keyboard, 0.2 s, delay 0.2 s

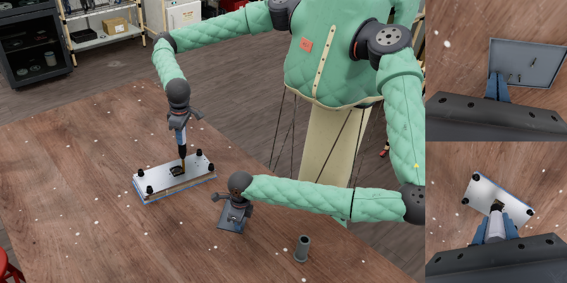R -117 842 1084, 0 100 1, -28 1 -96, 29. L 92 1042 831, 0 100 0, 40 0 92, 2. Base. Camera 1061, 0 62 78, 100 0 0

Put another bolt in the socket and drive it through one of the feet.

R> x10 L> a14 r20 w18 i6 e2 j8 x2
